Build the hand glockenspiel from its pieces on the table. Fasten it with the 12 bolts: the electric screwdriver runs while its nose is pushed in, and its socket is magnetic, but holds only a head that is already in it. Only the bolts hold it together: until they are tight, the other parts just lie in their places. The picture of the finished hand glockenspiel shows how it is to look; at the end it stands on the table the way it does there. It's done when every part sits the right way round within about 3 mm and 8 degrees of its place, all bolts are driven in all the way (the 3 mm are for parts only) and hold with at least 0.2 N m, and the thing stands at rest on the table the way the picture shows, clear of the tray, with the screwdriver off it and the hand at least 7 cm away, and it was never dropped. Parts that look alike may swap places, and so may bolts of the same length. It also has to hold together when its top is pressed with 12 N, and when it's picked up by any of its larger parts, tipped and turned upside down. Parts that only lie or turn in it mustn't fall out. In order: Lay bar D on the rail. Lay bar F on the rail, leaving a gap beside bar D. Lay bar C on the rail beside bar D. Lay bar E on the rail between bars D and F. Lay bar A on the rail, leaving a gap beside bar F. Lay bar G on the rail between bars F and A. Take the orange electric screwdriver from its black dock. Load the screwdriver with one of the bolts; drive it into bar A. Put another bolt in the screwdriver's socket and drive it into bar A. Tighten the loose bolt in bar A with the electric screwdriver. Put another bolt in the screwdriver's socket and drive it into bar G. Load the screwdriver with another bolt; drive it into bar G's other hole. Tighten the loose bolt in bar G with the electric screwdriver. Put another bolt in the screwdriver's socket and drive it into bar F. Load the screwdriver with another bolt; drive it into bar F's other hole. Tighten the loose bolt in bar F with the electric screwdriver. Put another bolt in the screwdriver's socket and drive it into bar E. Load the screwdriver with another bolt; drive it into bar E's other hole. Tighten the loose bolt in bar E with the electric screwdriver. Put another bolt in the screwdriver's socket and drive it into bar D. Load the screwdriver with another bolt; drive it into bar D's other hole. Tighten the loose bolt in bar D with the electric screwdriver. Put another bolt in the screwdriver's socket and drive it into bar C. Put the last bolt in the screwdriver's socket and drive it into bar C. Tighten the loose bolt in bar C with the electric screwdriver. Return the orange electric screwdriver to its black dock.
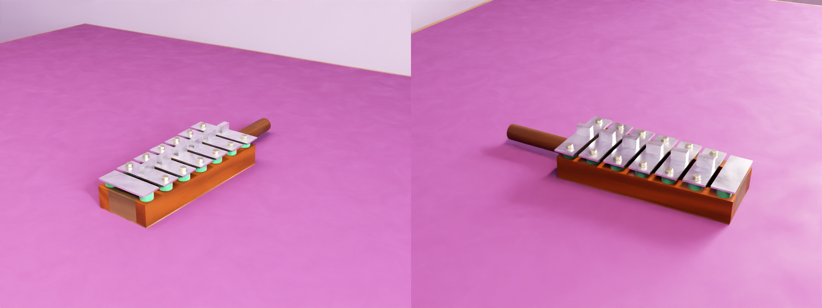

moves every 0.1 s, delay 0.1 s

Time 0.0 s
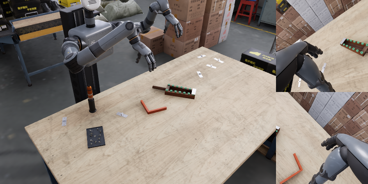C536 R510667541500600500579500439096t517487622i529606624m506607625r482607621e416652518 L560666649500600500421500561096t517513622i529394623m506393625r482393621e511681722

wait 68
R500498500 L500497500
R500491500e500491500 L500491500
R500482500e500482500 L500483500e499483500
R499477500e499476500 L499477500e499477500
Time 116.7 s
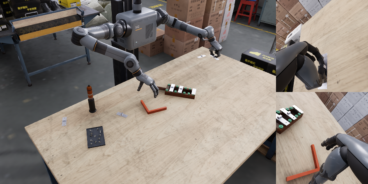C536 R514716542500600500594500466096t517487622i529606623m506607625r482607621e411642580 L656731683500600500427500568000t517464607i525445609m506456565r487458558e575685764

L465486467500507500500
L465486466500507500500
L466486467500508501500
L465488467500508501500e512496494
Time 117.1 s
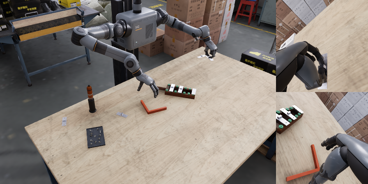C536 R514716542500600500594500466096t517487622i529606623m506607625r482607621e411642580 L640725669500600501435500576000t517464607i525445609m506456565r487458558e578685763

L465490466500507500500
L465491466499507500500
L465492467499508501500
L465493466500508501500
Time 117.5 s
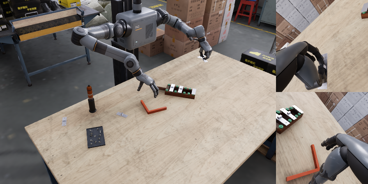C536 R514716542500600500594500466096t517487622i529606623m506607625r482607621e411642580 L625720654500600500444500583000t517464607i525445609m506456565r487458558e584685758

L464495466500508500500
L464497465500508500500
L464500465499507501500
L464501465499507501500
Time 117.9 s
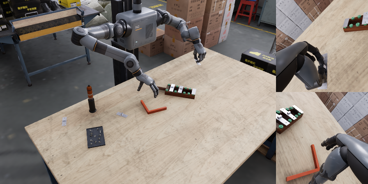C536 R514716542500600500594500466096t517487622i529606623m506607625r482607621e411642580 L609718638500600501454500589000t517464607i525445609m506456565r487458558e594687747

L464502466499508500500
L464504466500508500500
L464506466500508501500
L464507466499508501500i500504497
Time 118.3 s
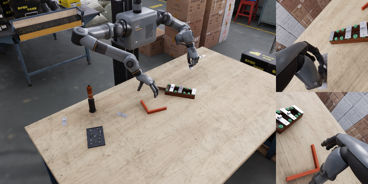C536 R514716542500600500594500466096t517487622i529606623m506607625r482607621e411642580 L593720623500600501464499593000t517464607i525445609m506456565r487458558e599694731

L464507466499507500500
L464507466500507500500
L464508466500508501500
L464509466499508501500
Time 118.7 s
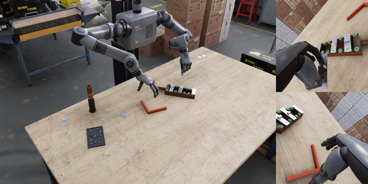C536 R514716542500600500594500466096t517487622i529606623m506607625r482607621e411642580 L578723608500600501475499597000t517464607i525445608m506456565r487458558e599701711

L465508467499507500500
L465508468499507500500
L469509471499506500500i500503498
L476510477500505500500
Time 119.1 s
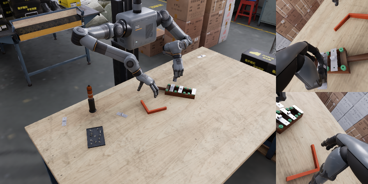C536 R514716542500600500594500466096t517487622i529606623m506607625r482607621e411642580 L562727593500600500486500599000t517464607i525445608m506456565r487458558e595705694

L485512485500504501500t502497499
L493513493499502501500
L498510499
Lt501497499
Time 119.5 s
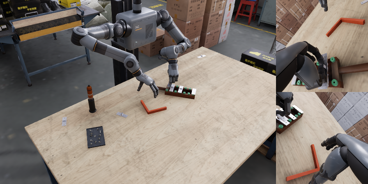C536 R514717542500600500594500466096t517487622i529606623m506607625r482607621e411642580 L556733587500600501491499600000t517464607i525445608m506456565r487458558e593707691

hold
hold
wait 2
L500500500
hold
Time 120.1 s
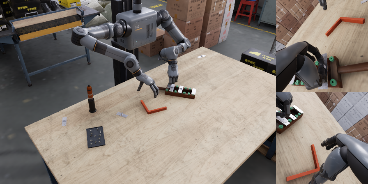C536 R514716542500600500594500466096t517487622i529606623m506607625r482607621e411642580 L556733587500600500491500600000t517464607i525445608m506456565r487458558e593707691

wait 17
Lt500497499
hold
hold
hold
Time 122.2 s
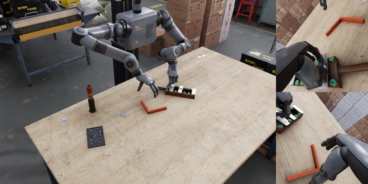C536 R514716542500600500594500466096t517487622i529606623m506607625r482607621e411642580 L556733588500600500491500600000t517464607i525445608m506456565r487458558e593707691

hold
hold
L498501500i500503499
L493504500500502500500t501498500r500500501
L491508499i500502499m500500501
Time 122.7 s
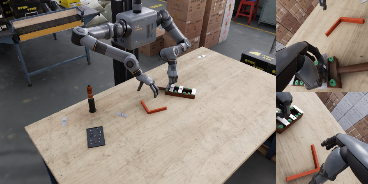C536 R514716542500600500594500466096t517487622i529606623m506607625r482607621e411642580 L555734587500600500492500600000t517464607i525445609m506456565r487458558e592707691

L493511499500502500500
L496512500m500500502r500500501
L499509500r500501501
L500506500
